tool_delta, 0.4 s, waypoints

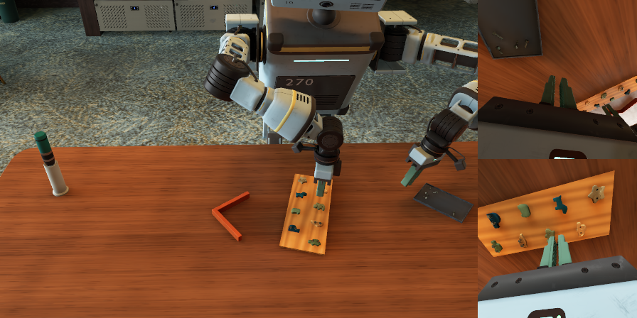R 239 835 888, 0 100 0, 24 0 97, 6. L 503 822 915, -30 96 -1, -79 -25 -56, 11. Base. Camera 893, 0 63 78, 100 0 0

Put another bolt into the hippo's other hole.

R500500500500500500494 L515462491507508449500
